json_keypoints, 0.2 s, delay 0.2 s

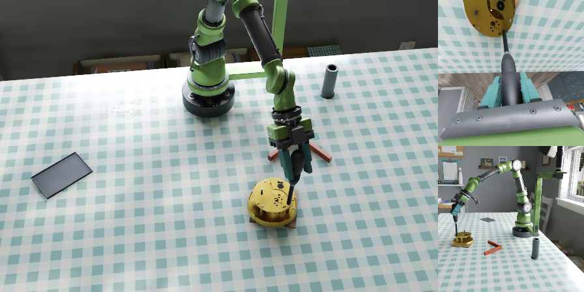R 484 169 978, 56 16 -82, -28 96 0, 39. Camera 1229 -98 1974, -64 7 -76, 11 99 0
{"arm": {"points": [417.8, 150.1, 1075.4, 492.8, 141.0, 977.6, 476.1, 197.8, 977.4]}}

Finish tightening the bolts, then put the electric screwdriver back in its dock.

{"arm": {"points": [417.4, 150.1, 1070.3, 490.8, 145.9, 972.3, 476.9, 193.0, 972.2]}}
